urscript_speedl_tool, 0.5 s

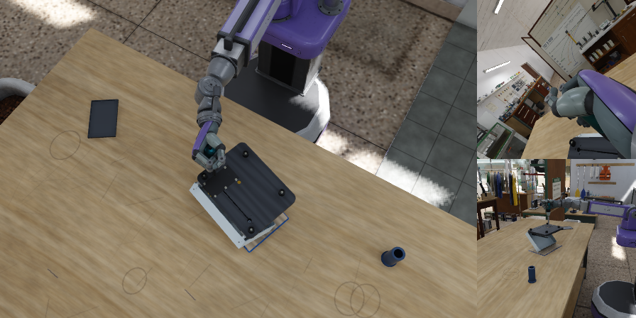R -49 947 378, 65 6 -76, -76 -5 -65, 0, tips 35 64 102, 18 32 74, 6 29 74, -9 26 68, -19 27 69. Base. Camera 1300, -2 92 39, 100 2 0

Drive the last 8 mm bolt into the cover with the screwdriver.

speedl(in_tool([-0.008, 0.001, 0.001, 0.00, 0.00, 0.00]), a=5)
rq_move(255)
set_thumb([0.000, 0.000, 0.000])
set_index([0.000, 0.000, 0.000])
set_middle([0.000, 0.000, 0.000])
set_ring([0.000, 0.000, 0.000])
set_little([0.000, 0.000, 0.000])
set_base([0.000, 0.000, 0.000])
